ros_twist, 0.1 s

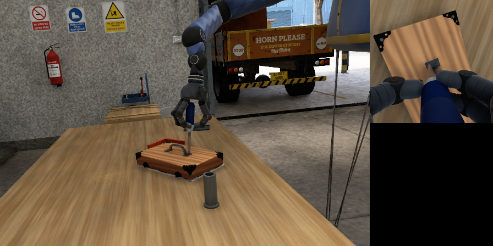R 725 96 916, 15 22 -96, 83 51 24, 16, tips 0 -20 157, 15 15 159, -15 22 159. Base. Camera 542 1303 1222, 16 -96 -23, -99 -15 -8

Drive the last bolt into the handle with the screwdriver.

twist: {linear: {x: -0.026, y: -0.049, z: -0.009}, angular: {x: 0.57, y: -0.25, z: -0.01}}
gripper: {position: 0.001}
thumb: {thumb_x: 0.000, thumb_y: 0.000, thumb_z: 0.000}
index: {index_x: 0.000, index_y: 0.000, index_z: 0.000}
middle: {middle_x: 0.000, middle_y: 0.000, middle_z: 0.000}
cmd_vel: {linear: {x: 0.000, y: 0.000}, angular: {z: 0.00}}
